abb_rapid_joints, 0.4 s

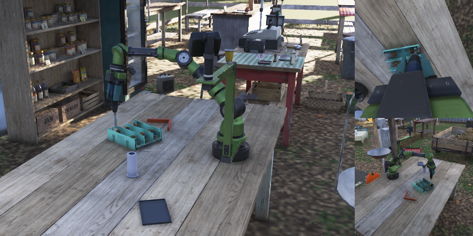R joints 18 49 38 47 -47 99 -89, 572 26 217, 9 22 -97, 92 -40 0, 37. Camera -346 1702 771, 32 -89 -33, -94 -34 1
MoveAbsJ [17.6,49.1,38.1,47.4,-46.7,99.3,-88.8], vmax, fine, tool0;
g_MoveTo 37.5;

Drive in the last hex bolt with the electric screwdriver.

MoveAbsJ [19.2,49.4,38.8,52.2,-44.6,93.4,-86.0], vmax, fine, tool0;
g_MoveTo 27.5;
